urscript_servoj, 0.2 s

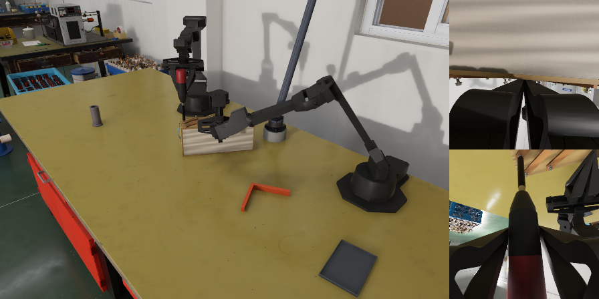R joints 46 -14 110 1 36 -1, 364 -157 270, 52 54 -66, -72 69 0, 36. L joints 49 38 77 78 71 -111, 276 -64 135, -56 -77 -31, 81 -59 -1, 0. Camera 1002 781 664, -58 -64 -50, -74 67 1
servoj([0.7954, -0.2453, 1.9125, 0.0164, 0.6224, -0.0218]) # right
rq_move(116) # right
servoj([0.8511, 0.6660, 1.3519, 1.3691, 1.2475, -1.9425]) # left
rq_move(255) # left

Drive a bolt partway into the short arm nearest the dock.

servoj([0.7955, -0.2449, 1.9124, 0.0195, 0.6260, -0.0221]) # right
rq_move(154) # right
